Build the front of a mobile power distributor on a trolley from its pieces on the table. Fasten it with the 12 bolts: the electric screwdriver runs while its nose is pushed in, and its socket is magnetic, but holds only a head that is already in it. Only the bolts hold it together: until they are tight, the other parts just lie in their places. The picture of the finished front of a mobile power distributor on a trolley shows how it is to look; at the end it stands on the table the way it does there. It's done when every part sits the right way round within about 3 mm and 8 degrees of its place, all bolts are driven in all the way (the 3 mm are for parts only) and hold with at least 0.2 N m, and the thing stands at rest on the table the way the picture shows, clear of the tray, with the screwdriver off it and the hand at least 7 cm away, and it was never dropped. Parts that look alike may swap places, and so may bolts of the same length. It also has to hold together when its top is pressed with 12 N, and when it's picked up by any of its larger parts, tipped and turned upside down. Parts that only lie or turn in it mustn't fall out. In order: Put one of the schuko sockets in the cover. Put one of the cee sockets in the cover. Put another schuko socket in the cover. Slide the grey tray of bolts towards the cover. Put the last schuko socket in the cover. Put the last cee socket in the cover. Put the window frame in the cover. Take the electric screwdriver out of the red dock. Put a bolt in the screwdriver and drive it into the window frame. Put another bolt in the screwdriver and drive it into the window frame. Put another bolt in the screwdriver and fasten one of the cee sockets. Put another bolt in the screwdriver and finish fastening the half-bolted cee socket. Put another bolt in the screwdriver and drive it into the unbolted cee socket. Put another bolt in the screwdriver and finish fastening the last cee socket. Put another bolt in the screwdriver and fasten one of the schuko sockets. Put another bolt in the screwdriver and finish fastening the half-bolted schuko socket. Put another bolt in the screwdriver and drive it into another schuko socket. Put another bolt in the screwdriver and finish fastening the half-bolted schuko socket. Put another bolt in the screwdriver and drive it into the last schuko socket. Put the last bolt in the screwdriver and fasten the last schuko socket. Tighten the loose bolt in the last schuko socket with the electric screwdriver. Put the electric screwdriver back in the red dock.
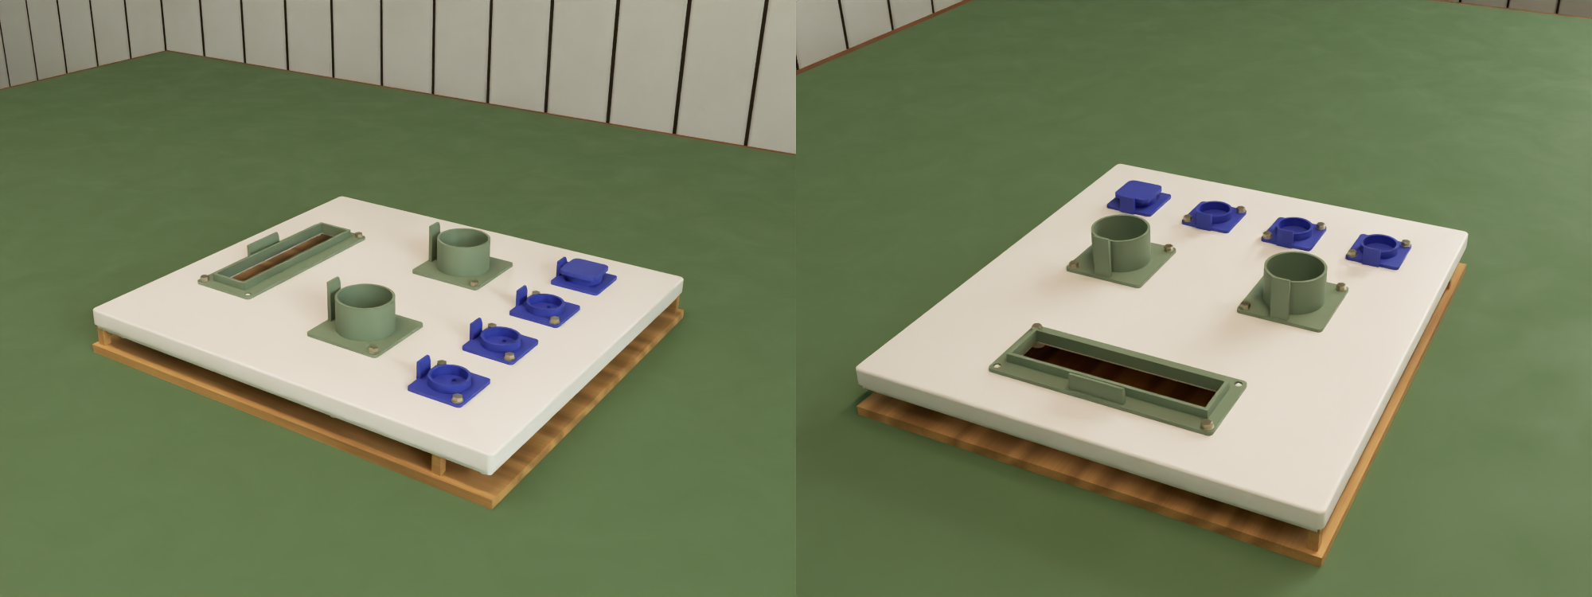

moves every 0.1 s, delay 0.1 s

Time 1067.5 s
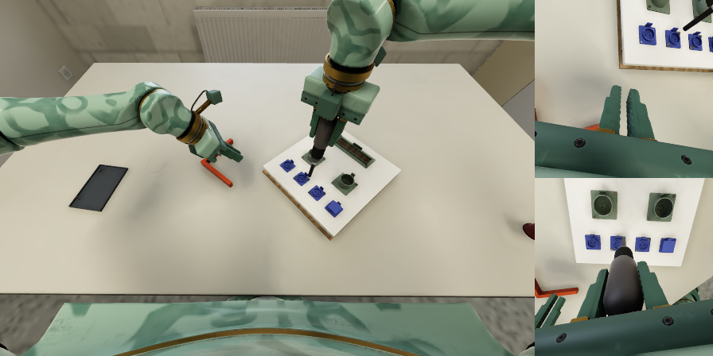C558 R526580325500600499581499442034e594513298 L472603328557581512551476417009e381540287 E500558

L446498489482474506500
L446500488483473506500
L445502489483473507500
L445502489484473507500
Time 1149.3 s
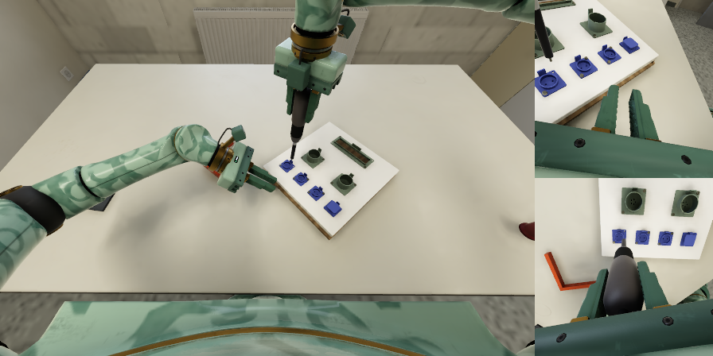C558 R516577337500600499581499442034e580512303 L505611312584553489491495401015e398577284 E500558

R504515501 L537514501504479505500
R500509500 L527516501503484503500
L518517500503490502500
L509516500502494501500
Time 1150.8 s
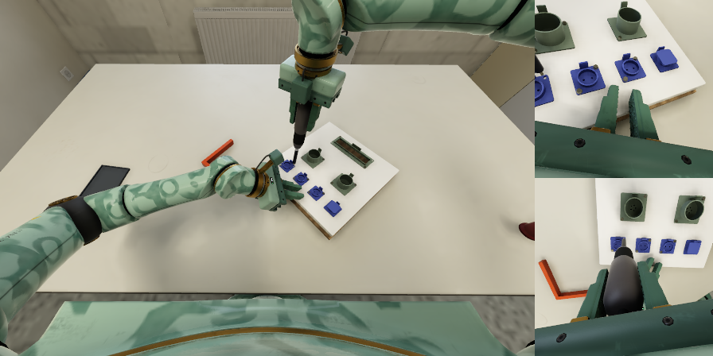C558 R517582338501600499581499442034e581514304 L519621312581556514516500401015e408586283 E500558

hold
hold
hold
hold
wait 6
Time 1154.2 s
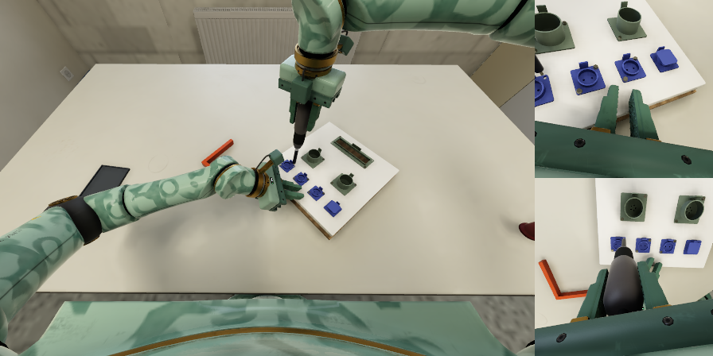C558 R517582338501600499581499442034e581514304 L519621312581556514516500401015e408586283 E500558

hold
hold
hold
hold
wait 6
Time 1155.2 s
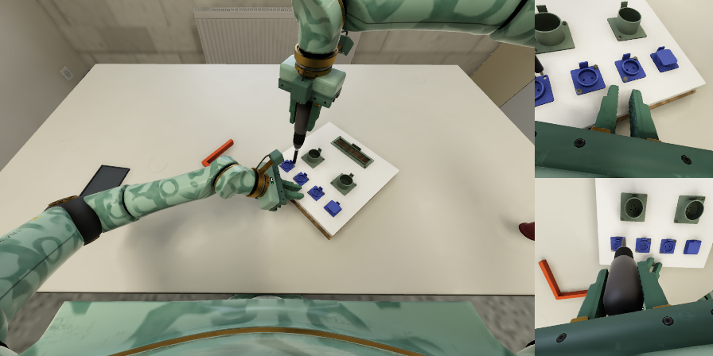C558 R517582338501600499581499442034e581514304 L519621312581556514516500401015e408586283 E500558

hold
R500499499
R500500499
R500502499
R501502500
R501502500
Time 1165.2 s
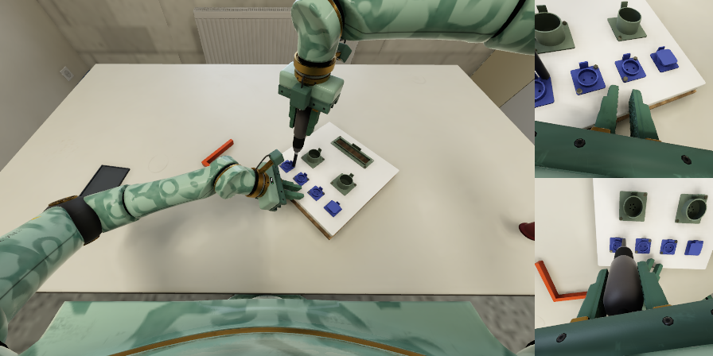C558 R517585337500600499581499442034e581516304 L519621312581556514516500401015e408586283 E500558

R500503501
R500505501
R500505500
R500505500
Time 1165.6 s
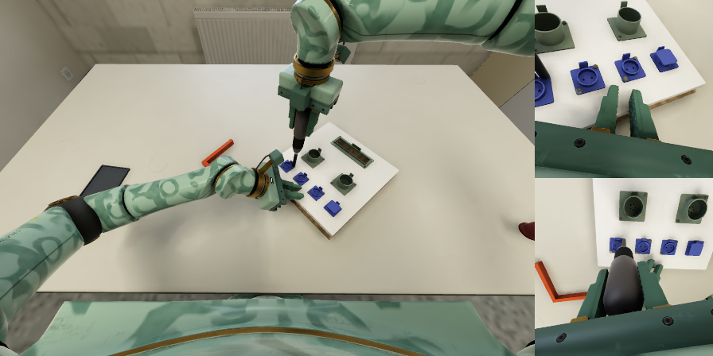C558 R517585337501600499581499442034e581516305 L519621312581556514516500401015e408586283 E500558

R500504499
hold
R501503500
R501503500
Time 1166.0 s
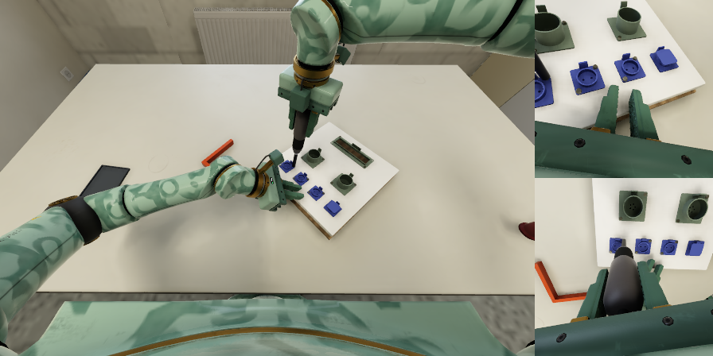C558 R517585337501600499581499442034e581517304 L519621312581556514516500401015e408586283 E500558

R501503500
R501503500
hold
R500504500500500500500
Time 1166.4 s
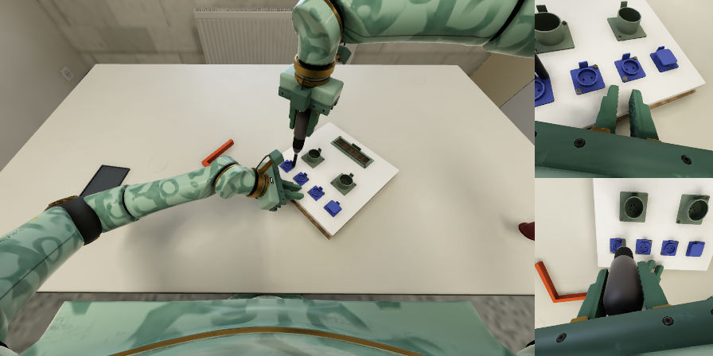C558 R517586337500600499581499442034e581517304 L519621312581556514516500401015e408586283 E500558

hold
R500503499
hold
R500502499
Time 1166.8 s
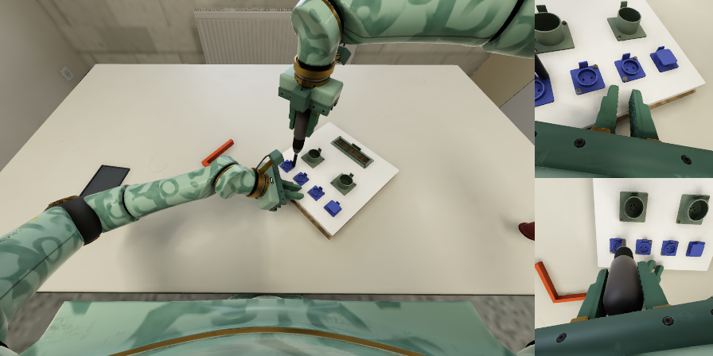C558 R517586337500600500581500442034e581517304 L519621312581556514516500401015e408586283 E500558

R500500500
R500499500
hold
hold
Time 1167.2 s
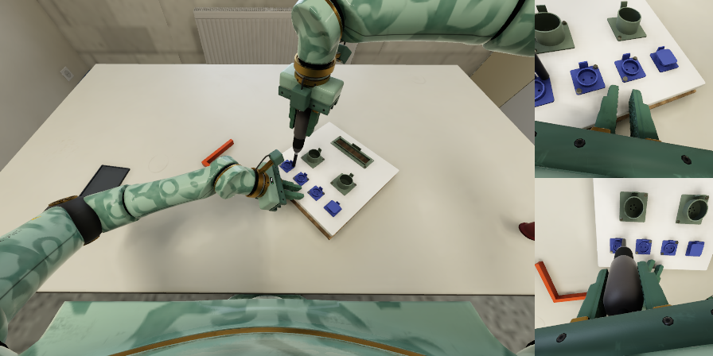C558 R517585337500600499581499442034e581516304 L519621312581556514516500401015e408586283 E500558

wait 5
R500501499 L499504499
R500503499 L499505499
hold
R500504500 L500506500
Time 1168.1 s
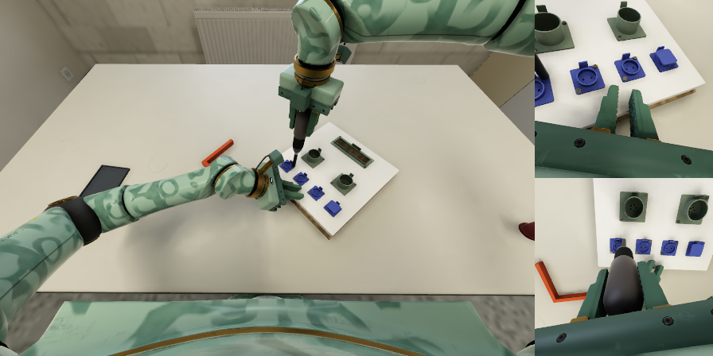C558 R517585337500600500581500442034e582517304 L519621312582556514516500401015e408586283 E500558

hold
R500504500
hold
R500504500
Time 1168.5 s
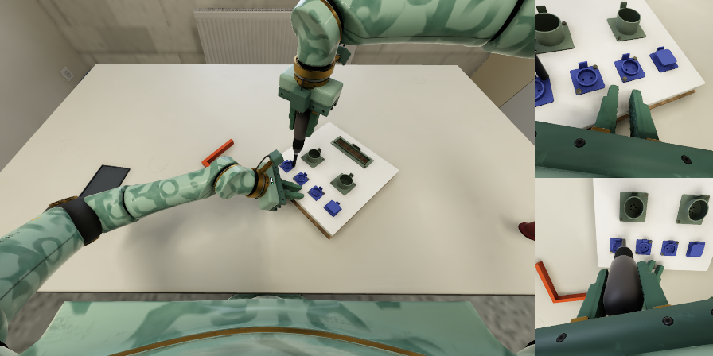C558 R517586337500600500581499442034e581517305 L519621312582556514516500401015e408586283 E500558

R500504500
R500504500 L499507500
R500504500
R500505500 L499506500
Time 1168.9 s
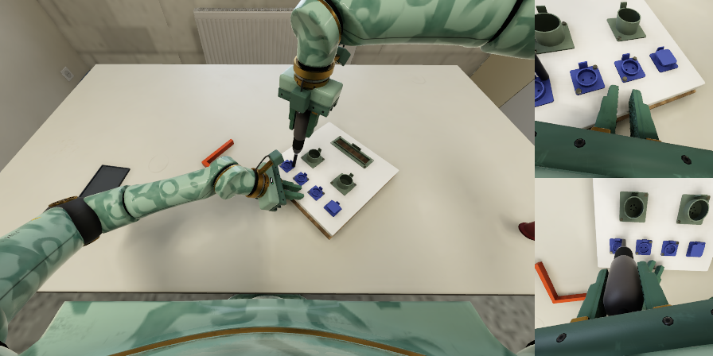C558 R517586338501600500581499442034e581517305 L519621312582556514516500401015e408586283 E500558

hold
hold
hold
R500504500
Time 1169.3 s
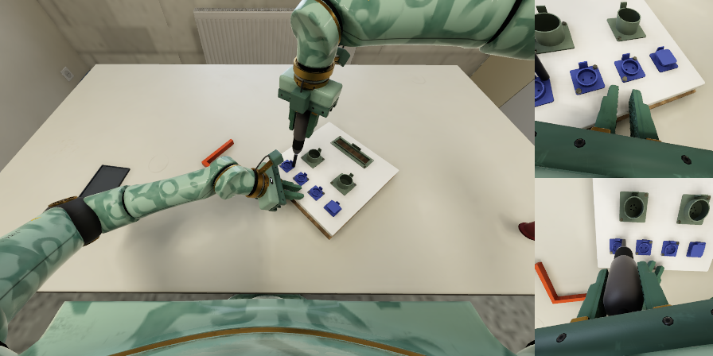C558 R517586338501600500581499442034e581517305 L519621312582556514516500401015e408586283 E500558

R500505500
hold
hold
hold
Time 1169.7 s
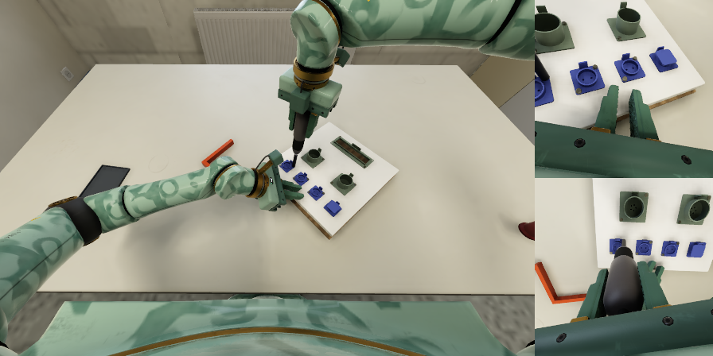C558 R517587338501600500581499442034e581517305 L519621312582556514516500401015e408586283 E500558

hold
hold
hold
Le506513489
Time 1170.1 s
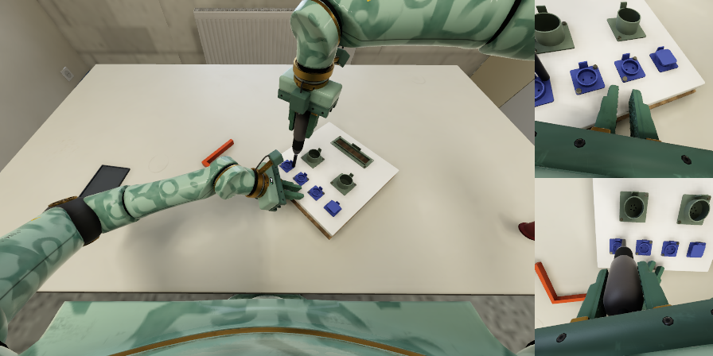C558 R517587337501600500582499442034e581517305 L519621312582556514516500401015e408586283 E500558

hold
L500507499
hold
hold
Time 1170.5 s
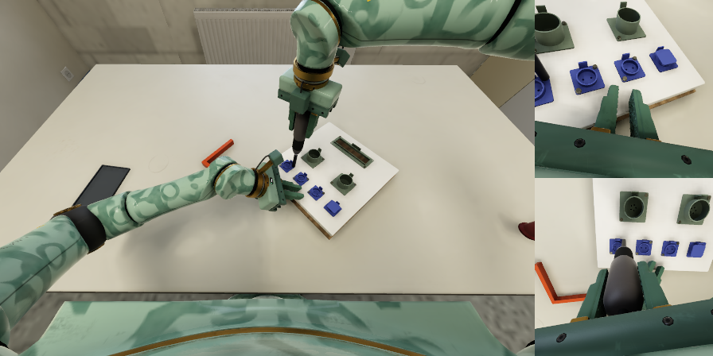C558 R517587338501600500581499442034e581517305 L519621312582556514516500401015e409589280 E500558

hold
hold
hold
hold
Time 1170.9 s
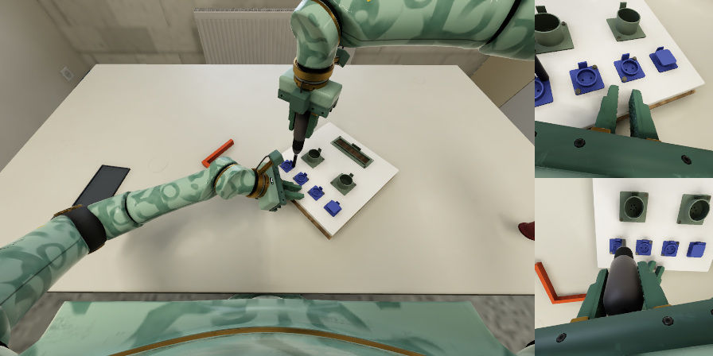C558 R517587338501600500581499442034e581517305 L519621312582556514516500401015e409590280 E500558

hold
hold
hold
hold
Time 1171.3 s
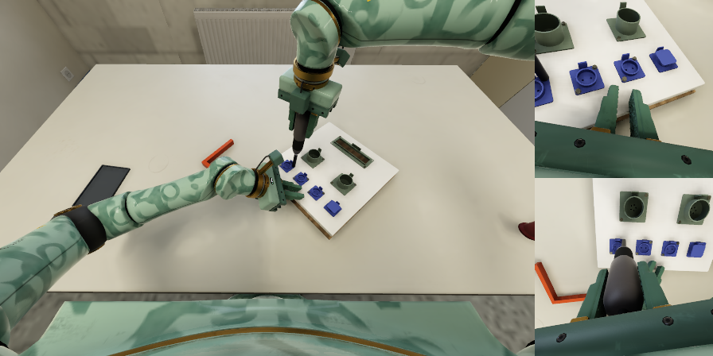C558 R517587338501600500581499442034e581517305 L519621312582556514516500401015e409590280 E500558

hold
hold
hold
hold
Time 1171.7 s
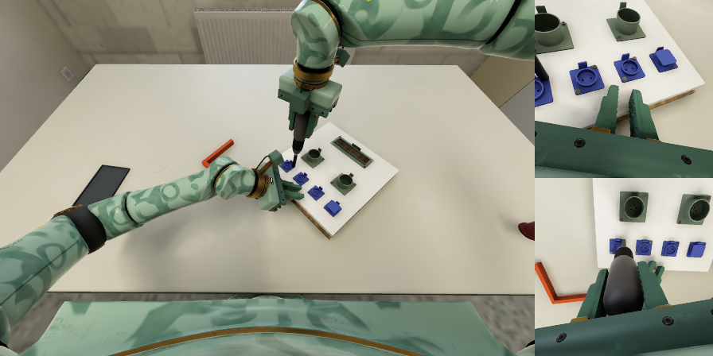C558 R517587338501600500581499442034e581517305 L519621312582556514516500401015e409590280 E500558

R500502500
R500500500
R500497500
R499493500
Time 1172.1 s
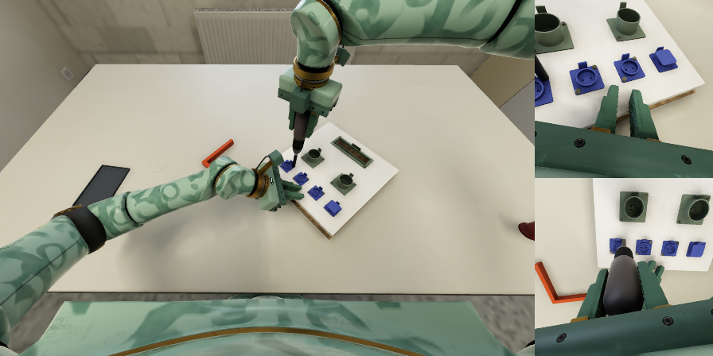C558 R517586337501600500581499442034e581517305 L519621312582556514516500401015e409590280 E500558

R495490500
R490486500
R487489501
R484492502
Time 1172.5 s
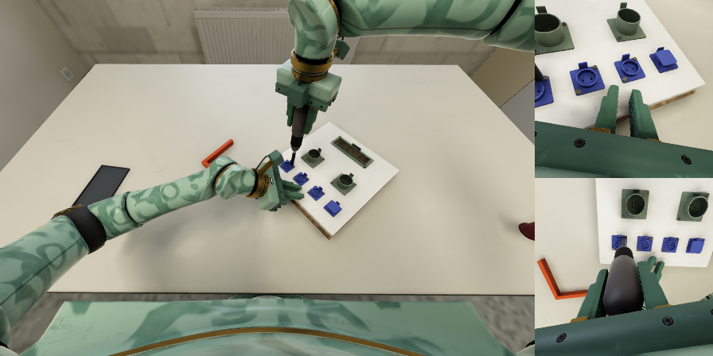C558 R514582337500600499581499442034e578514305 L519621312582556514516500401015e409589280 E500558

R484497502
R486501501
R490504500
R495505501
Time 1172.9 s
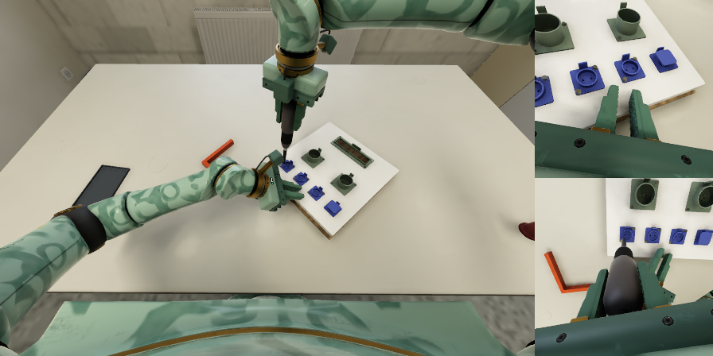C558 R508582338500600499581499442034e573515306 L519621312582556514516500401015e409589280 E500558

hold
R500501500
hold
hold
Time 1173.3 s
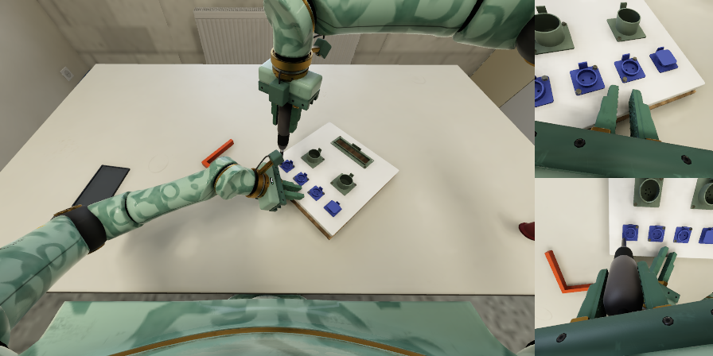C558 R507583338500600499581499442034e572516306 L519621312582556514516500401015e409589280 E500558

hold
hold
hold
hold
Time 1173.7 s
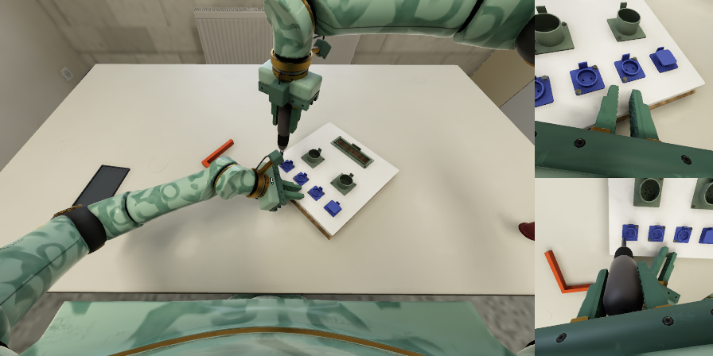C558 R507583338500600499581499442034e572516306 L519621312582556514516500401015e409589280 E500558

hold
hold
hold
hold
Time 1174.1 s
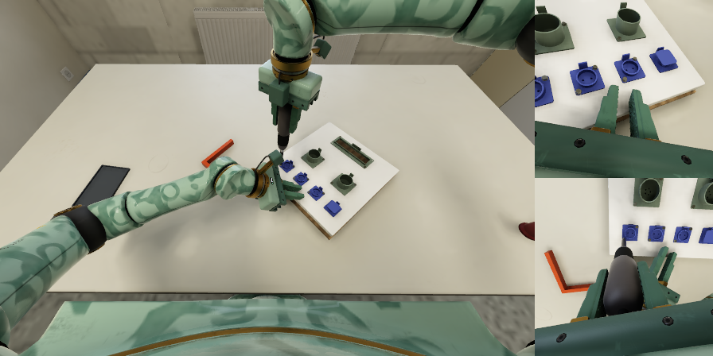C558 R507583338500600499581499442034e572516306 L519621312582556514516500401015e409589280 E500558

hold
hold
hold
hold
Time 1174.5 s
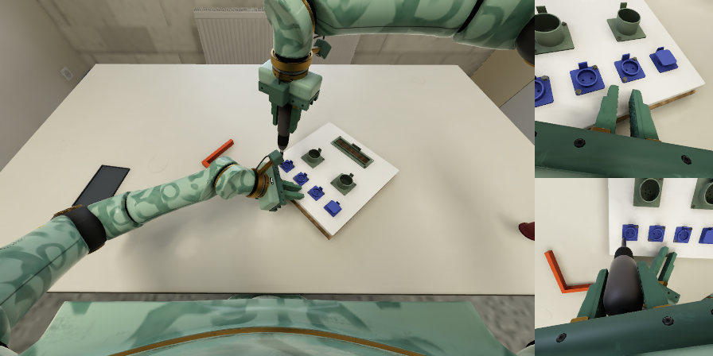C558 R507583338500600499581499442034e572516306 L519621312582556514516500401015e409589280 E500558

hold
hold
hold
hold
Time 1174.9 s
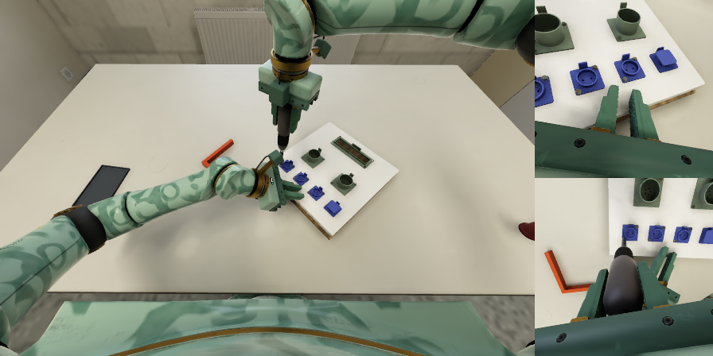C558 R507583338500600499581499442034e572516306 L519621312582556514516500401015e409589280 E500558

hold
R500500500
R500501500
R500502500
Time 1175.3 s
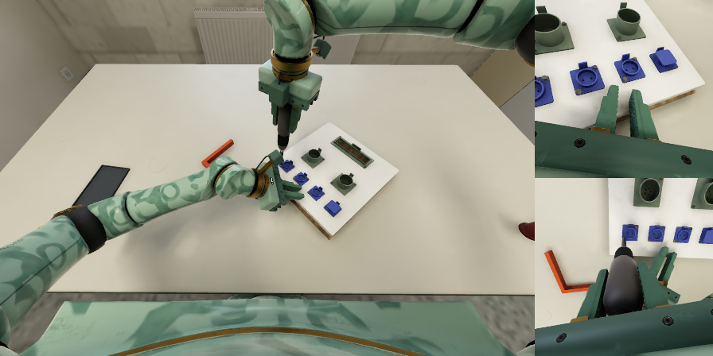C558 R507583338500600499581499442034e572516307 L519621312582556514516500401015e409589280 E500558

R500503501
R500503501
R500502501
R500502500
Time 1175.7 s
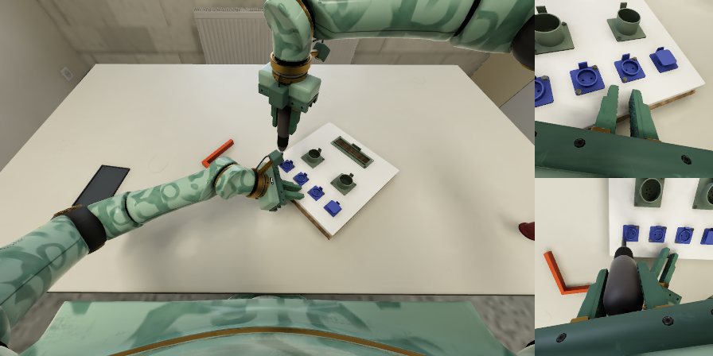C558 R507585338500600499581499442034e572516307 L519621312582556514516500401015e409589280 E500558

R500504500
R500505500
R501506499
R501506499
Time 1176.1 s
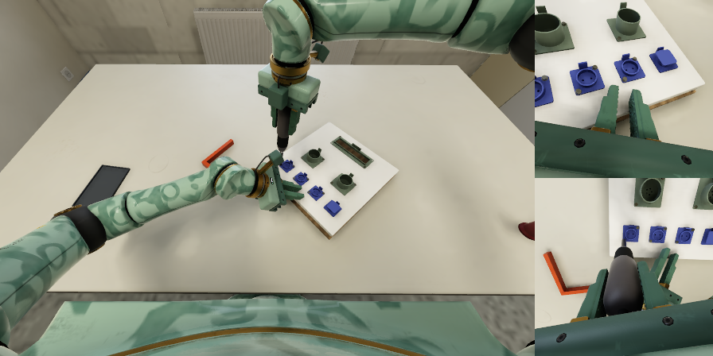C558 R507585339500600500581500442034e572517307 L519621312582556514516500401015e409590280 E500558

hold
R500505500
hold
hold
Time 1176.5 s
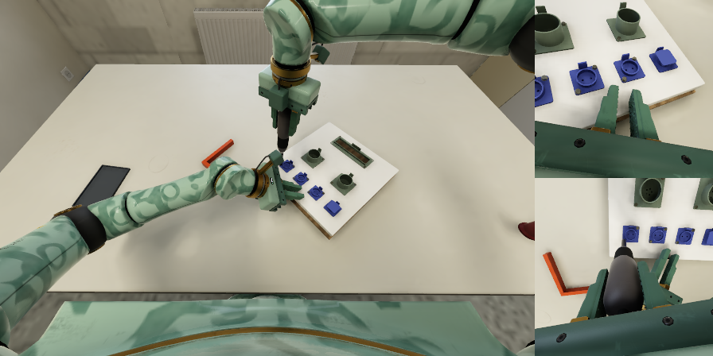C558 R507586338500600500581500442034e572517307 L519621312582556514516500401015e409590280 E500558

R500503500
hold
hold
R500501500
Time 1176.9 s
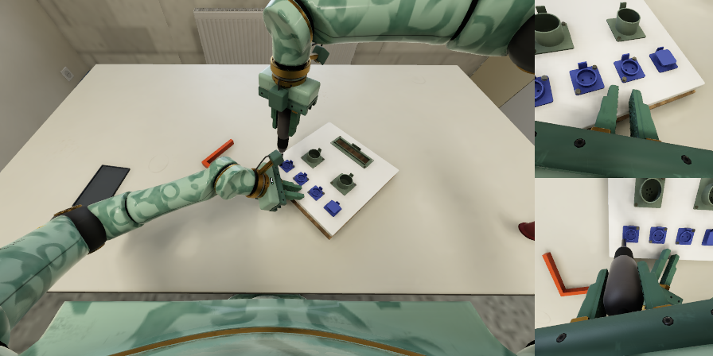C558 R507586338501600500581499442034e572517307 L519621312582556514516500401015e409590280 E500558

R500498500
R500498500
hold
hold
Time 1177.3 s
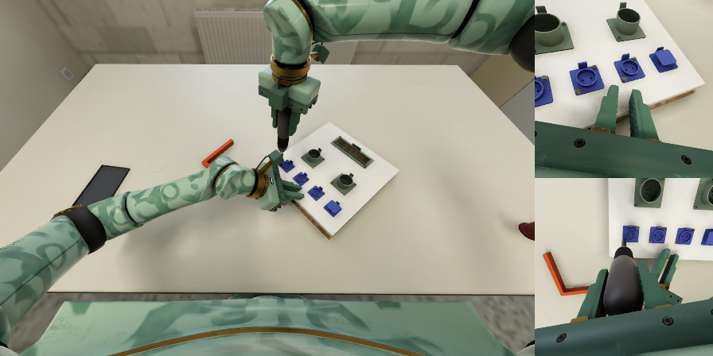C558 R507585338501600500581499442034e572517307 L519621312582556514516500401015e409589280 E500558

hold
hold
hold
hold
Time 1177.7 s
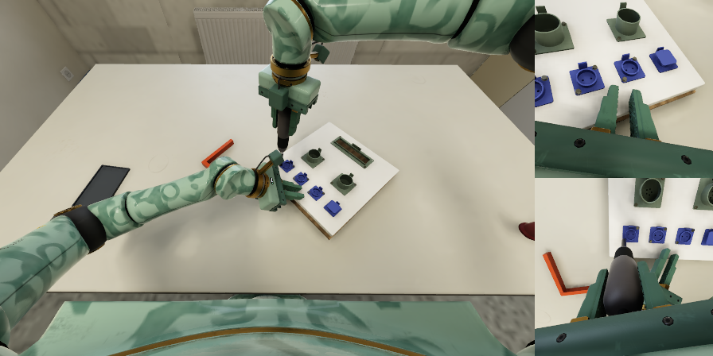C558 R507585338501600500581499442034e572517307 L519621312582556514516500401015e409589280 E500558

hold
R500501500
R500503500 L499506500
R500504500
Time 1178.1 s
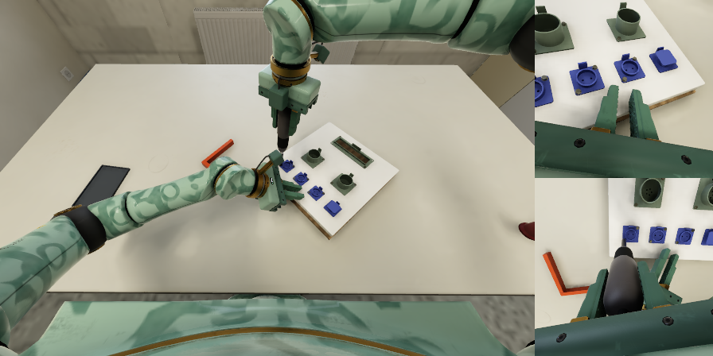C558 R507586338500600500581499442034e572517307 L519621312582556514516500401015e409589280 E500558

R500505500
L499507500
hold
R500504500
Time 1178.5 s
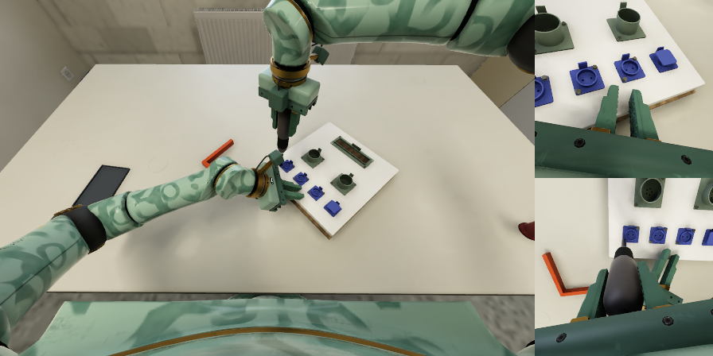C558 R507586338501600500581499442034e572517307 L519621312582556514516500401015e409590280 E500558

L499506500
R500505500
hold
L499507500
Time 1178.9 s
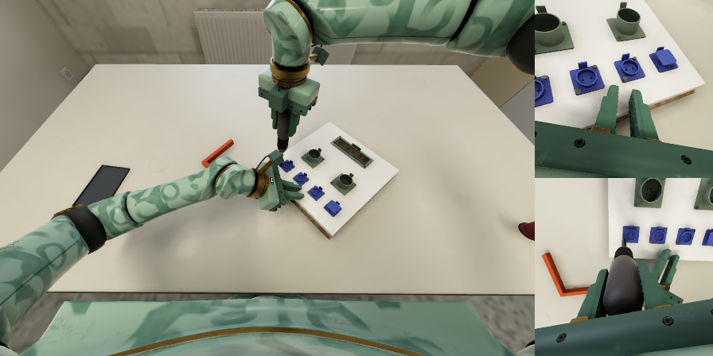C558 R507587338501600500581499442034e572518307 L519621312582556514516500401015e409589280 E500558

R500504500
L499506500
hold
R500505500
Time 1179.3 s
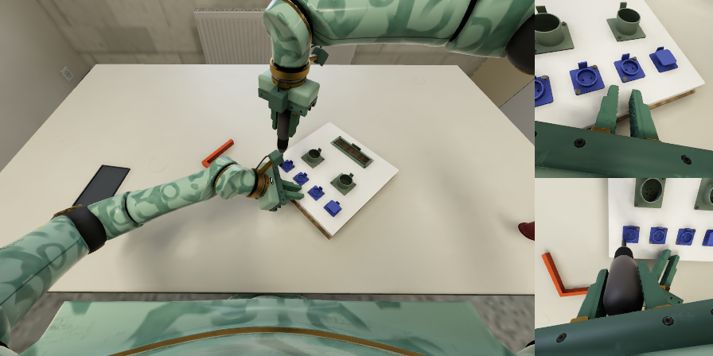C558 R507587338501600500581499442034e572518307 L519621312582556514516500401015e409589280 E500558

hold
hold
hold
Re499496499 Le503505496
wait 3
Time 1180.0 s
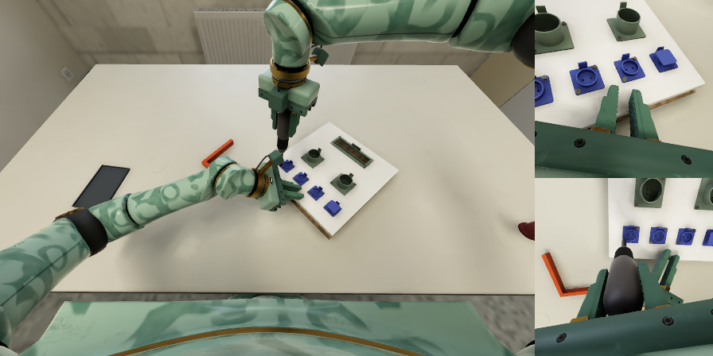C558 R507587339501600500581499442034e571516307 L519621312582556514516500401015e410591279 E500558

hold
hold
hold
hold
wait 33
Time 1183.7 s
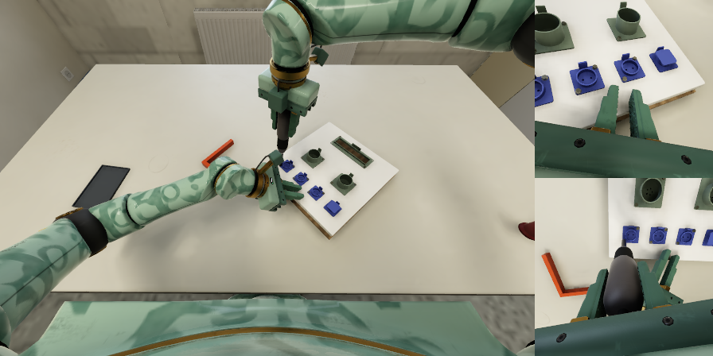C558 R507587338501600500581499442034e571516307 L519621312582556514516500401015e410591279 E500558

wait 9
R500504500
R501502500
R501499500
R500496500
R500494500 L499506500
R500491500 L498504499
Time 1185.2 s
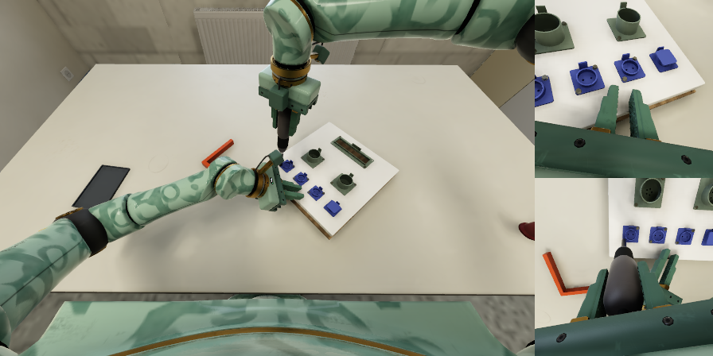C558 R507586338500600500581499442034e572515306 L519621312582556514516500401015e409591279 E500558

R500488500 L495502498
R500490500 L492496498
R500493500 L488489497500500502540
L482481494500500504540
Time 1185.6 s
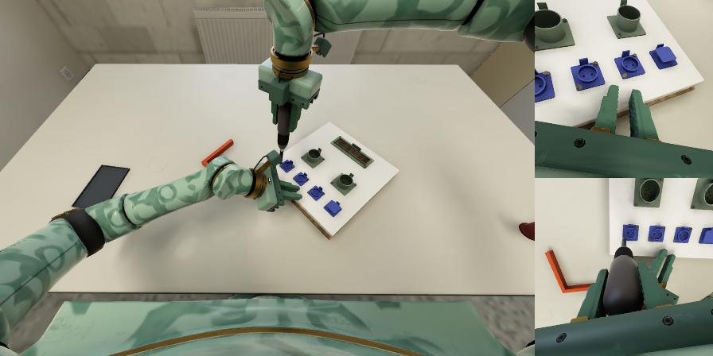C558 R507582338500600499581499442034e572513306 L516620311581557514517500401016e406589279 E500558

R500498499 L475477490499500506530
L469476487498500509500
L464478484497500512500
L458481482497501515500
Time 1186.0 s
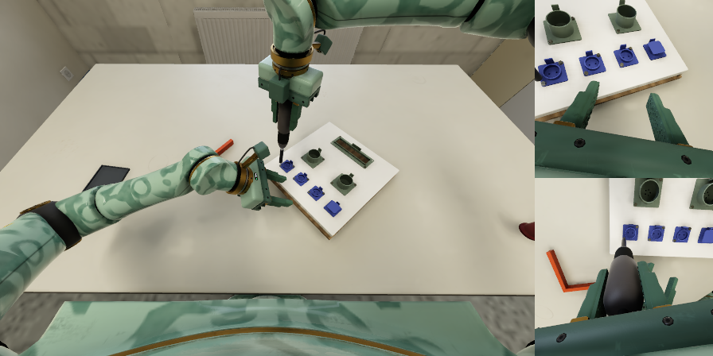C558 R507581338500600499581499442034e572513306 L504610307575565513517500401059e397580281 E500558

L453486484497501517500
L449492488497500518500
L447496494496500519500
L446498501496501520500
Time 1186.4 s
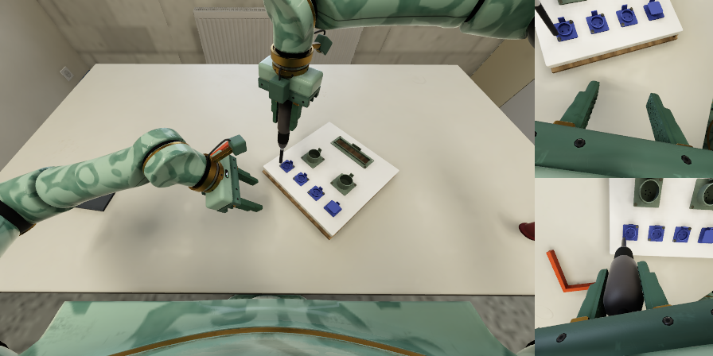C558 R507582338500600499581499442034e572513306 L483604301556582511517501401059e385566281 E500558

L446498509496501520500
L447496516496500519500
L450492522497500518500
L452490526497500517500
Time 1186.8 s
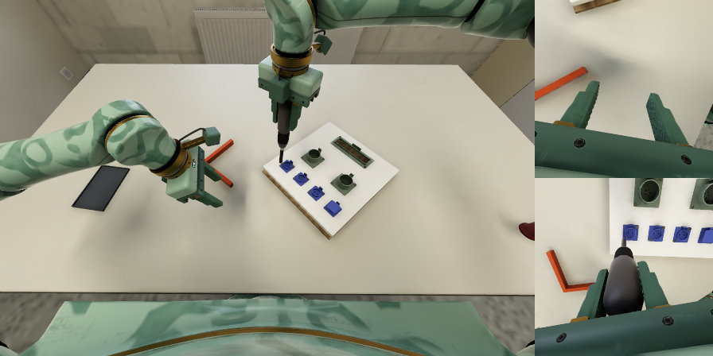C558 R507582338500600499581499442034e572513306 L460602306532595506517501401059e379553281 E500558

L454488529497500516500
L459488530497500515500
L465489528498500513500
L472491523499500511500
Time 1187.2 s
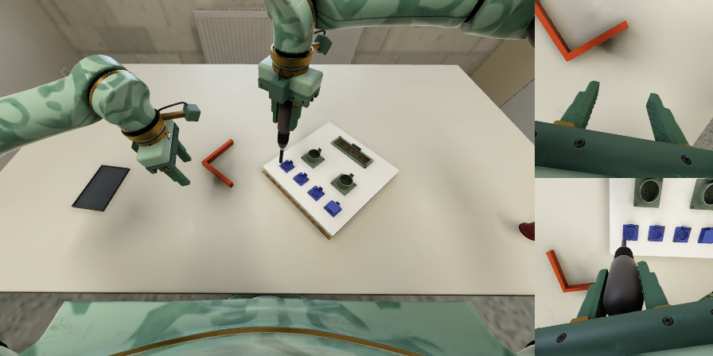C558 R507582338500600499581499442034e572513306 L441597319511599502517500401059e378544283 E500558

L479494517499500508500
L489497509
L497498503
L500499500500500501500
